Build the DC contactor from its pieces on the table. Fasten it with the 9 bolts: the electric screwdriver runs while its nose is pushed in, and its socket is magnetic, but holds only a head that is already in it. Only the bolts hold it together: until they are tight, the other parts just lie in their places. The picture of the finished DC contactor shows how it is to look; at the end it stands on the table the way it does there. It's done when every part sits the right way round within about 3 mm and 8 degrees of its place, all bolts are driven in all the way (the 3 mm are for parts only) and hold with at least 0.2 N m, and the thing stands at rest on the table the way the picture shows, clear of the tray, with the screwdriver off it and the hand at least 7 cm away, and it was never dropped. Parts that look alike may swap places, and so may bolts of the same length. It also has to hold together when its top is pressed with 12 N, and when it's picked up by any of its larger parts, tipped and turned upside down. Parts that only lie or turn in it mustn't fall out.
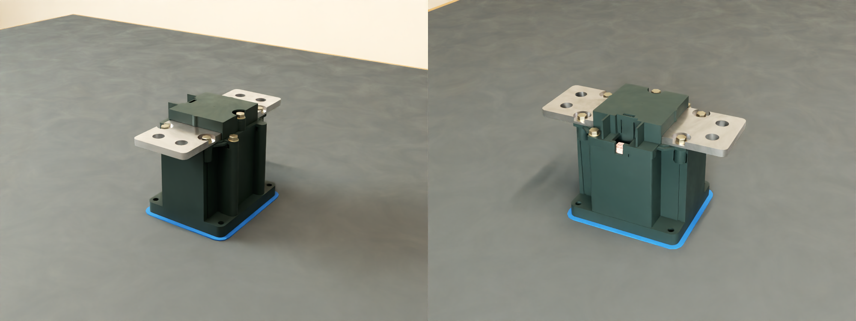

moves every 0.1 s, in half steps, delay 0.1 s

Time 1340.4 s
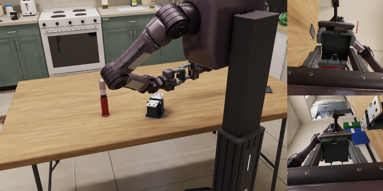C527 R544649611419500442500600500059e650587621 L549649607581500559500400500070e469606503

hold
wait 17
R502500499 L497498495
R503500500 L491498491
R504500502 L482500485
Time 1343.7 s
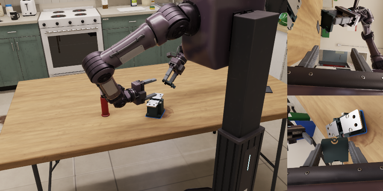C527 R524660605450573453538567563059e626573635 L508652573581500559500400500072e459586477

R451518478545476459500 L426504432
R451518478540476460500e323468463 L434502437
R456518479536478460500 L445500446
R461518483531480464500 L461500459
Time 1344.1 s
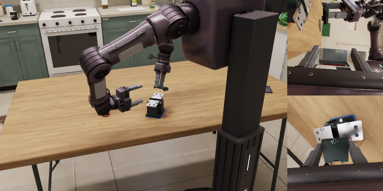C527 R513665600483595475540530587059e590567633 L491653558581500559500400500072e458581471

R471524486525484473500 L476500473
R481528491518490480500 L490500485
R491526497509494489500 L499498496
R497522500504496495500
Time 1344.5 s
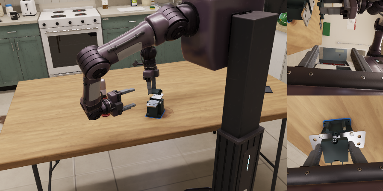C527 R505670598508599493532504595059e564566617 L483653551581500559500400500072e458579470

R501516502
R502508499
R503504498
hold
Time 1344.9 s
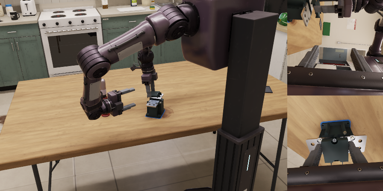C527 R504674598511599495531501595059e561568613 L484653551581500559500400500072e458579470

hold
hold
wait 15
R506500501
R508504504502500499500
